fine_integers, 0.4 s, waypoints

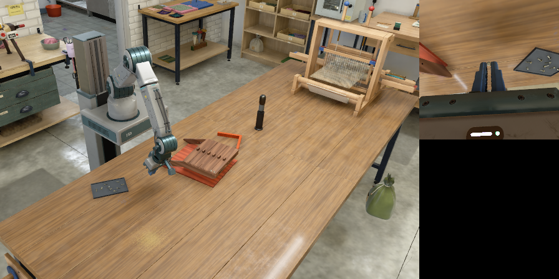R 449 -183 834, -46 5 -89, -12 -99 0, 6. Base. Camera 1400 -1061 1863, -50 67 -55, 79 62 4
44893,-18329,83431,-30187,1754,7440,605,0,0,0

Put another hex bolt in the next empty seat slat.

55362,-8102,85874,-31385,993,-406,0,4,0,2
